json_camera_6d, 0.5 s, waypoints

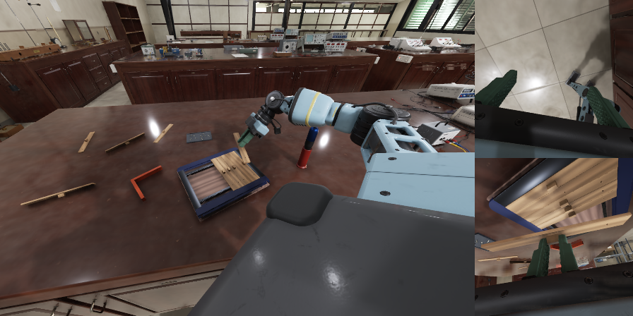R 18 -66 674, -63 67 40, 21 63 -75, 17. L -438 546 -58, 0 76 66, 36 -61 70, 110. Base. Head -49 41. Camera 529, 0 -76 -65
{"right": {"position": [0.018, -0.066, 0.674], "rotation": [0.751, 0.383, 0.537, 0.210, 0.633, -0.745], "gripper": 0.017}, "left": {"position": [-0.438, 0.546, -0.058], "rotation": [-0.931, -0.237, 0.276, 0.364, -0.611, 0.703], "gripper": 0.110}, "base": [0.000, 0.000, 0.000], "head": [-0.850, 0.711]}

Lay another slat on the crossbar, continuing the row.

{"right": {"position": [-0.062, 0.014, 0.659], "rotation": [0.688, 0.252, 0.681, 0.461, 0.572, -0.678], "gripper": 0.000}, "left": {"position": [-0.437, 0.545, -0.058], "rotation": [-0.931, -0.238, 0.276, 0.364, -0.611, 0.703], "gripper": 0.110}, "base": [0.000, 0.000, 0.000], "head": [-0.849, 0.711]}
